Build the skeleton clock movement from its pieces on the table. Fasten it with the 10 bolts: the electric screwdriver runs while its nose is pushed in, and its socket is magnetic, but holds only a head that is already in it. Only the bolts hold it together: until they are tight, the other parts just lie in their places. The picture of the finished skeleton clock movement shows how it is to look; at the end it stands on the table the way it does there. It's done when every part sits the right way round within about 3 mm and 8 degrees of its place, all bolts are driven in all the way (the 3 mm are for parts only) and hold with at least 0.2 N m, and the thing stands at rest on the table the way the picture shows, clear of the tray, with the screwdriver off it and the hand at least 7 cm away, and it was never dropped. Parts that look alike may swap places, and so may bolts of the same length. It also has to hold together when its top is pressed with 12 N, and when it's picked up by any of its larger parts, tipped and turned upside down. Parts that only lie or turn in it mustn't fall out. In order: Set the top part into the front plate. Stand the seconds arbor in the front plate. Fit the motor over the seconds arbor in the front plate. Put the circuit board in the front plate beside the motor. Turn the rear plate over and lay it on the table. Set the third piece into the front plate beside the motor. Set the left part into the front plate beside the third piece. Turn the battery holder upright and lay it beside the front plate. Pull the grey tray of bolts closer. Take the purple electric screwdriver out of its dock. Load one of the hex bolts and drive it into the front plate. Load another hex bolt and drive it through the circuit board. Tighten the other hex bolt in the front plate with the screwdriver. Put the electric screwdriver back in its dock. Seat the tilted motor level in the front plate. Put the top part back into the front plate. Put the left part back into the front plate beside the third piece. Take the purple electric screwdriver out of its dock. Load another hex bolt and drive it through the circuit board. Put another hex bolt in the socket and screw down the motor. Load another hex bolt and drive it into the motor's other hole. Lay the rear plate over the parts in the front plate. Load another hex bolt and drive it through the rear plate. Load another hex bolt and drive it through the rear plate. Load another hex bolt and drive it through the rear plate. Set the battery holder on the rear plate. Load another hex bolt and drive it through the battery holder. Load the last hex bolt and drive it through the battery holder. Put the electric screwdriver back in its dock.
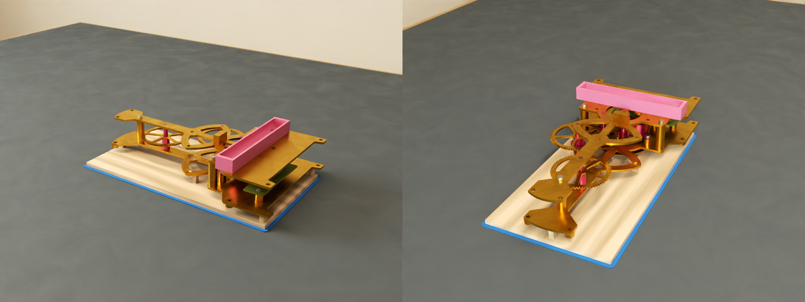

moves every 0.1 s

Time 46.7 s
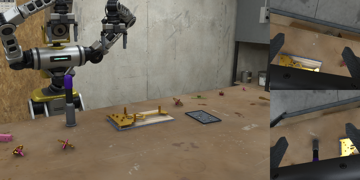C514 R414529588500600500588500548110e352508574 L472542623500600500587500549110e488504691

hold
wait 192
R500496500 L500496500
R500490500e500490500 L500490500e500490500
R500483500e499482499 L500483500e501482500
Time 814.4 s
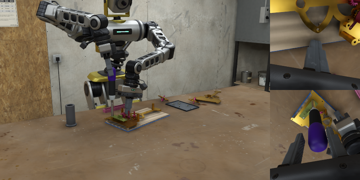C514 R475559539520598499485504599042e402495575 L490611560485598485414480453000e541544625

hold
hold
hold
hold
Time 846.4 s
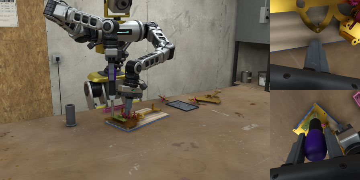C514 R475565540499600492485508598034e411494572 L490611560486598485414480453000e541545625

R500502499
hold
hold
hold
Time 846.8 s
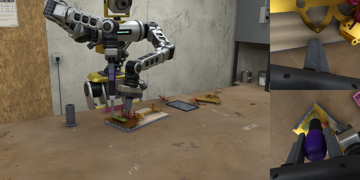C514 R475565540500600492484508598034e411494573 L490611560486598485414480453000e541545625

hold
R501504499
R501502499
hold
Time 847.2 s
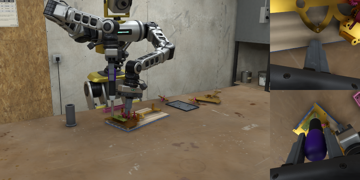C514 R475565540499600492484508598034e411494572 L490611560486598485414480453000e541545625

hold
hold
hold
R500501499
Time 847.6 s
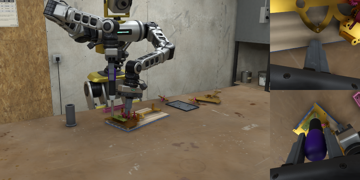C514 R475565540499600492485508598033e411494572 L490611560486598485414480453000e541545625

R500499500
R500498499
R501497500
hold
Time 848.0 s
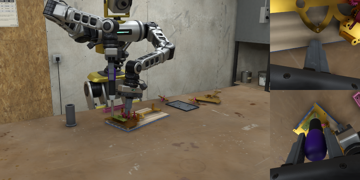C514 R475565540499600492484508598033e410494573 L490611560486598485414480453000e541545625

hold
hold
hold
hold
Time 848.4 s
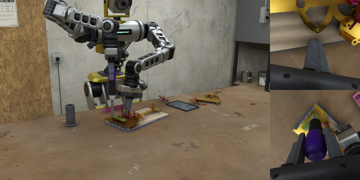C514 R475565540499600492484508598033e410494573 L490611560486598485414480453000e541545625

hold
hold
hold
hold
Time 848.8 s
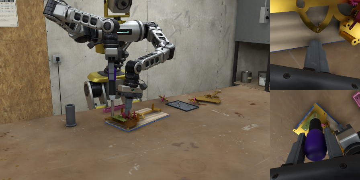C514 R475565540499600492484508598033e411494573 L490611560486598485414480453000e541545625

hold
hold
hold
hold
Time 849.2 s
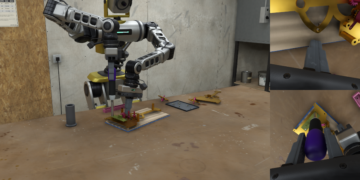C514 R475564540499600492484508598033e411494573 L490611560486598485414480453000e541545625

hold
hold
hold
hold
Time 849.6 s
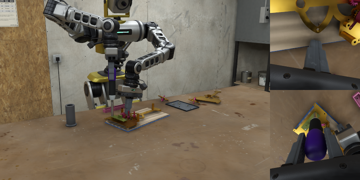C514 R475564540499600492484508598033e411494573 L490611560486598485414480453000e541545625

R500500499
hold
R501499499
R501499499
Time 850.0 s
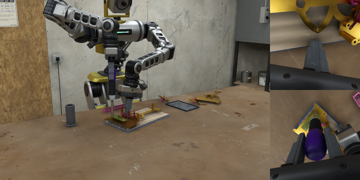C514 R475564540499600491484508598034e411494573 L490611560486598485414480453000e541545625

hold
R500499500499500499500
R500500499
R501499499
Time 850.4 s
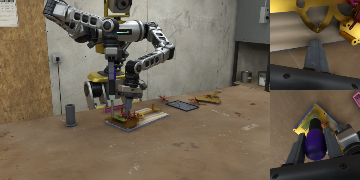C514 R475564540499600492484508598034e410494573 L490611560486598485414480453000e541545625

R501499499
hold
hold
hold
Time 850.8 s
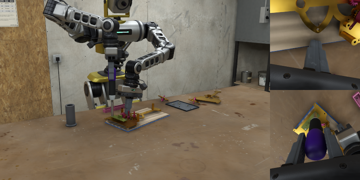C514 R475564540499600491484508598034e410494573 L490611560486598485414480453000e541545625

hold
hold
hold
hold
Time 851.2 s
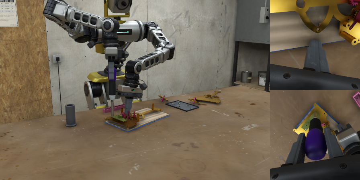C514 R475564540499600492484508598034e410494573 L490611560486598485414480453000e541545625

hold
hold
hold
hold
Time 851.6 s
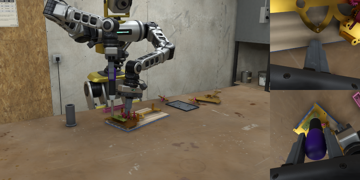C514 R475564540499600492484508598033e410494573 L490611560486598485414480453000e541545625

R501501499
hold
hold
R500500499
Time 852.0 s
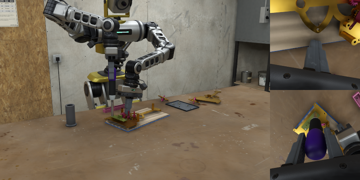C514 R475564540499600492485508598034e411494573 L490611560486598485414480453000e541545625

hold
hold
R501501499
hold
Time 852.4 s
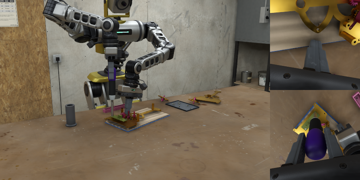C514 R475564540499600492485508598034e410494573 L490611560486598485414480453000e541545625

hold
hold
hold
hold
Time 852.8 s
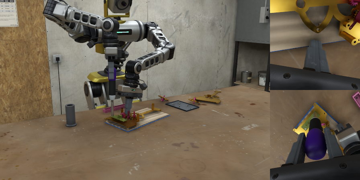C514 R475564540499600491485508598034e410494573 L490611560486598485414480453000e541545625

R501499498
R501497498
R501496498501500499500
R501494498
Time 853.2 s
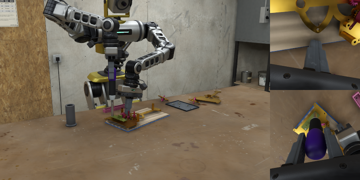C514 R475564540499600492485508599033e411494573 L490611560486598485414480453000e541545625

R500493498
hold
hold
hold
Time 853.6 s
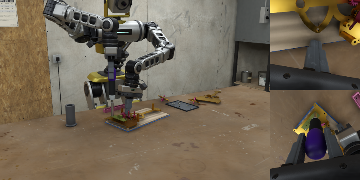C514 R474563539500600493484507599033e410494573 L490611560486598485414480453000e541545625

hold
hold
hold
R501496501
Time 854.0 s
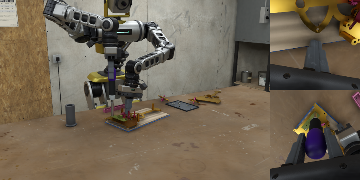C514 R474563539499600493484507599034e410494573 L490611560486598485414480453000e541545625

hold
R501496500
R501495500
hold
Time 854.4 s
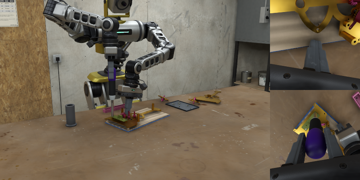C514 R475563539499600493484507599034e411494573 L490611560486598485414480453000e541545625

hold
hold
hold
hold
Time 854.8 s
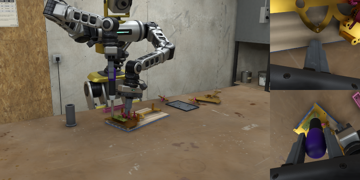C514 R474563539499600493484507599033e410494573 L490611560486598485414480454000e541545625

hold
hold
hold
R501497500
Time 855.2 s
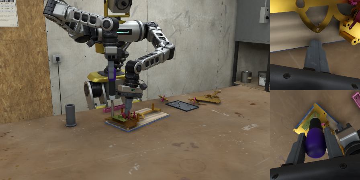C514 R474563539499600493484507599034e411494573 L490611560485598485414480454000e541545625

R501496500
R501497500
hold
R501497500
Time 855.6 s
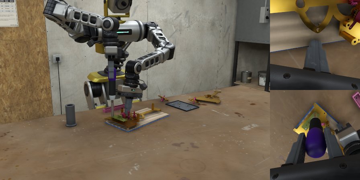C514 R475563539499600493484507599034e411494573 L490611560485598485414480454000e541545625

L502506501
hold
R500497500
R500498500
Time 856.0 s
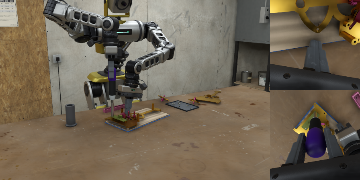C514 R475563539499600493484507599034e411494573 L490611560485598485414480454000e541545625

hold
R501497500
hold
hold
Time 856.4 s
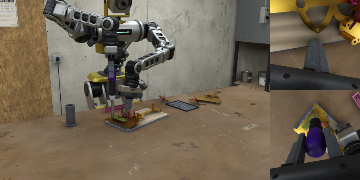C514 R475562540499600493484507599033e411493573 L490611560485598485414480454000e541545625

hold
hold
hold
R501499500
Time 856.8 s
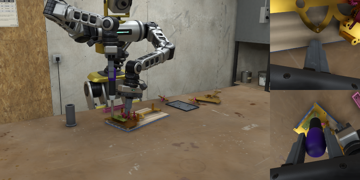C514 R475562539499600493484507599034e411493573 L490611560485598485414480454000e541545625

R501498500
hold
hold
hold
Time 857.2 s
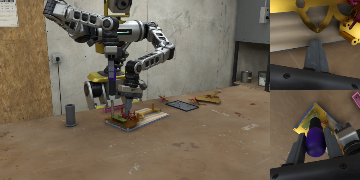C514 R475562540499600493484507599033e411493573 L490611560485598485414480454000e541545625

hold
hold
R501500499
R501499499
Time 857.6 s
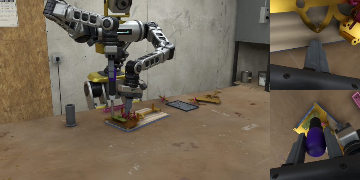C514 R475562540499600493484507599033e411493573 L490611560485598484414480454000e541545625

hold
hold
hold
R500500500
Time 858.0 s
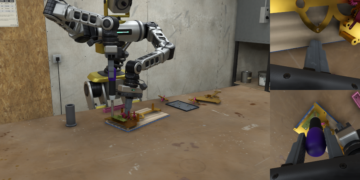C514 R475562540499600493484507599034e411493573 L490611560485598484414480454000e541545625

R500499499
hold
R501500500
hold
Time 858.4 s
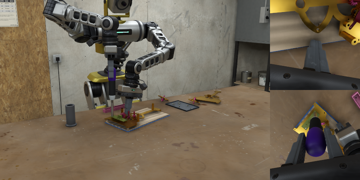C514 R474562539500600493484507599034e410494573 L490611560485598484414480454000e541545625

R501500500
L502506501
hold
hold
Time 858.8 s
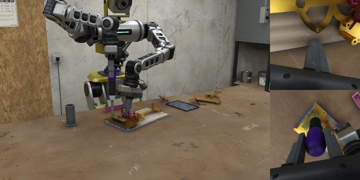C514 R475562540499600493484507599033e410493573 L490611560485598484414480454000e541545625

hold
hold
hold
hold
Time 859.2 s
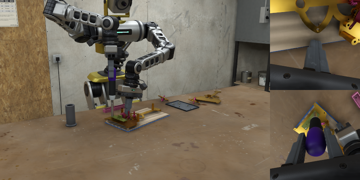C514 R475562540499600493484507599034e410493573 L490611560485598484414480454000e541545625

hold
hold
hold
hold
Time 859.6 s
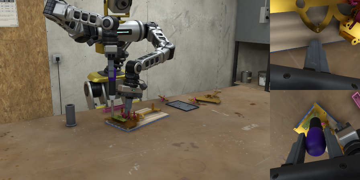C514 R475562540499600493484507599034e410493573 L490611560485598484414480454000e541545625

hold
hold
hold
hold
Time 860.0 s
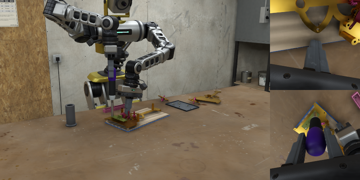C514 R475562539499600493484507599033e410493573 L490611560485598484414480454000e541545625

hold
hold
R500501499
R499501498501500498500
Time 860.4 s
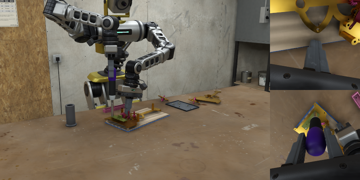C514 R475562540499600492484508598033e410493573 L490611560485598484414479454000e541545625

R499501498
R499501499
R499501499500500499500
hold
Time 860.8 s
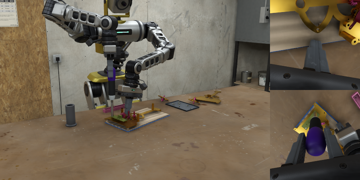C514 R474562539501600493484507599034e409494573 L490611560485598484414479454000e541545625

hold
R500501499
hold
hold
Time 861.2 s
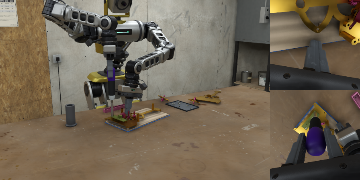C514 R474562539501600493485507599034e409494573 L490611560485598484414480454000e541545625

hold
hold
hold
hold
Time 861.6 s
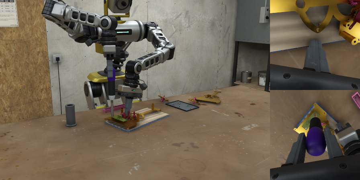C514 R474561539501600493485507599033e409494573 L490611560485598484414480454000e541545625

hold
hold
hold
hold
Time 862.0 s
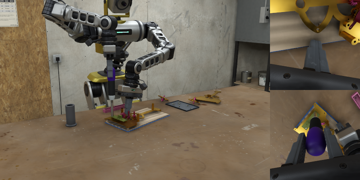C514 R474561539501600493485507599034e409494573 L490611560485598484414480454000e541545625

R500501499500498499500
R500501499500496499500
R501501499500494500500
R501501498500494500500
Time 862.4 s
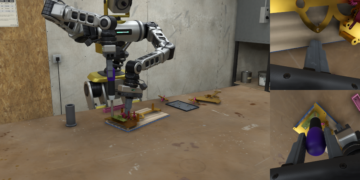C514 R474561539501600493480507598034e409494573 L490611560485598484414480454000e541545625

R501501499500496500500
R500501499500497499500
hold
R501501499500499499500
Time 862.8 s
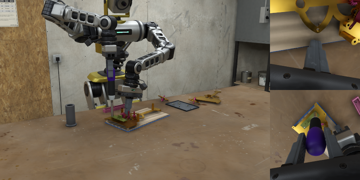C514 R473561539501600493475507597034e408494573 L490611560485598484414480454000e541545625

hold
R501502500
hold
hold
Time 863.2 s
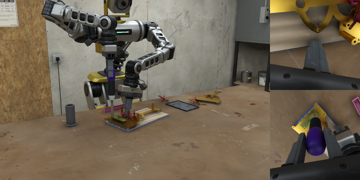C514 R473561539501600493475507596033e408494573 L490611560485598484414480454000e541545625

R501501499
hold
hold
hold
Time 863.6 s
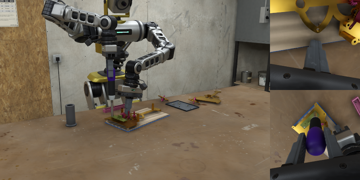C514 R474561539501600493475507596034e409494573 L490611560485598484414480454000e541545625

hold
hold
hold
hold
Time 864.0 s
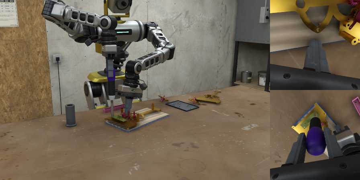C514 R474561539501600494475506596033e409494573 L490611560485598484414480454000e541545625

R501502500500497500500
R501502499500495500500
R501502499500494500500
R501502499500494499500
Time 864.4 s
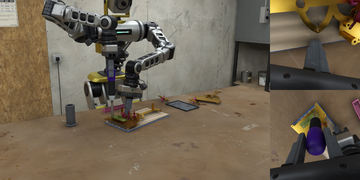C514 R474561539501600493469507595034e409494573 L490611560485598484414480454000e541545625

R501502499500495499500
R501502499501496499500
hold
R501502500500498499500
